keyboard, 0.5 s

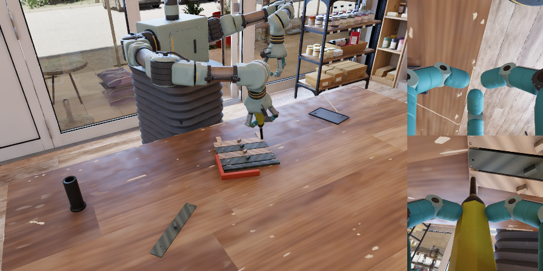R 181 532 1030, 15 90 41, -95 2 31, 25, tips 0 -22 132, 17 9 131, -16 10 131. L 302 481 1370, 0 100 -1, -94 0 35, 15, tips 0 15 132, 13 -8 133, -14 -8 133. Base. Camera 654, -2 49 87, 100 5 0

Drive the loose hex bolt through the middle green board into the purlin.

R> d4 r18 w8 k6 j2 x15
